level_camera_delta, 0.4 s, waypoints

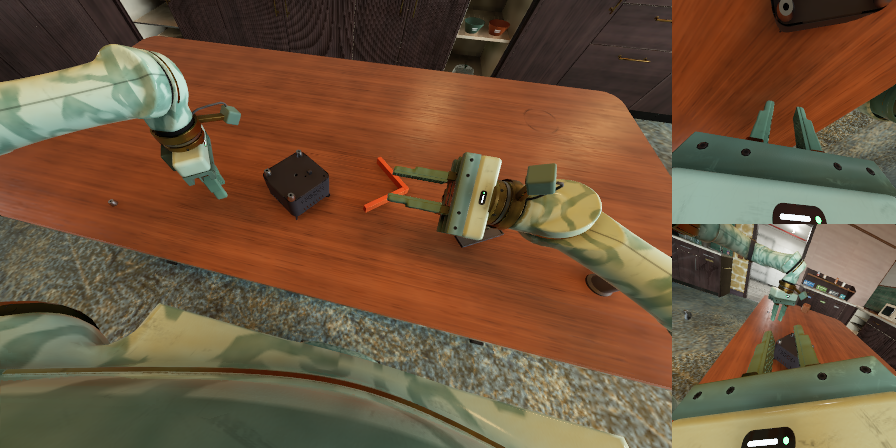R 93 259 214, -97 1 25, 21 -53 82, 28. L -248 374 305, 1 100 0, 37 -1 -93, 29. Base. Head 14 60. Camera 482, 0 87 50, 100 0 0

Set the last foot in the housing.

R500501500500500500500 L404513508500500501503 B500500500 E499500
